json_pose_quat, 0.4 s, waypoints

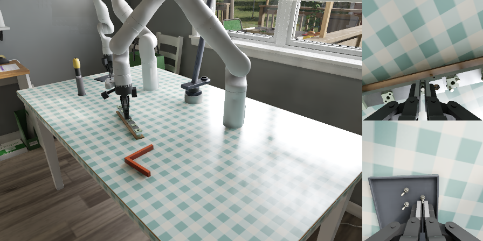R 134 -697 788, 0 0 -100, -20 98 0, 2. L 435 21 822, -1 0 -100, -48 -88 1, 5. Camera 981 1032 1339, -59 -68 -44, -76 65 -1
{"right": {"position": [0.134, -0.697, 0.788], "rotation": [0.001, -0.100, 0.995, 0.000], "gripper": 0.002}, "left": {"position": [0.435, 0.021, 0.822], "rotation": [0.002, 0.969, -0.247, -0.003], "gripper": 0.005}}

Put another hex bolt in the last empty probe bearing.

{"right": {"position": [0.134, -0.696, 0.785], "rotation": [0.001, -0.101, 0.995, 0.001], "gripper": 0.000}, "left": {"position": [0.435, 0.021, 0.820], "gripper": 0.021}}
